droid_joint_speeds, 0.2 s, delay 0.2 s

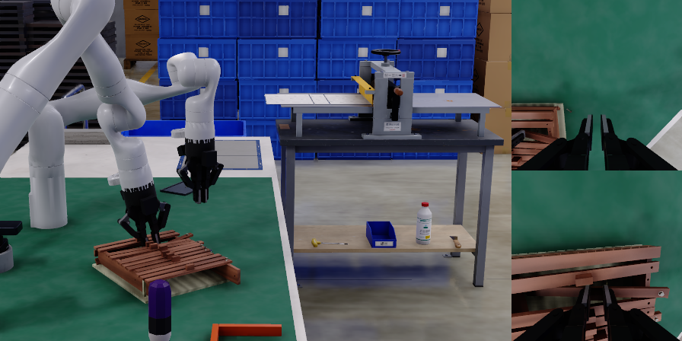R joints 34 39 -25 111 44 29 31, 370 29 60, 17 11 -98, 84 51 20, 17. L joints -24 76 -99 101 -106 -96 -24, 482 198 125, 0 0 -100, 82 57 0, 11. Camera 585 -1731 669, 2 97 -24, 100 -2 0

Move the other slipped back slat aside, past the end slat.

[0.00, -0.02, -0.04, -0.03, -0.04, 0.05, 0.02, 0.87, 0.00, 0.00, 0.00, 0.00, 0.00, 0.00, 0.00, 0.87]
